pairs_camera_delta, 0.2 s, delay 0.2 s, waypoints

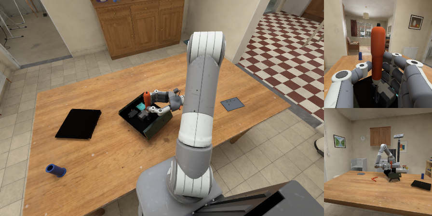R -67 -19 734, -98 13 -14, -19 -78 59, 23, tips 0 -26 175, 30 20 177, 0 20 178, -30 20 178. Base. Camera 775, 0 -62 -79

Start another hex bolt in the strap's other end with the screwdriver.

position x=+0 y=+1 z=+1 rotation rx=+0.4 ry=-0.2 rz=+0.3 grip=-14 thumb thumb_x=+0 thumb_y=+22 thumb_z=-8 index index_x=+0 index_y=-11 index_z=-4 middle middle_x=+0 middle_y=-12 middle_z=-4 ring ring_x=+0 ring_y=-13 ring_z=-5 | base forward=+0 left=+0 turn_left=+0.0
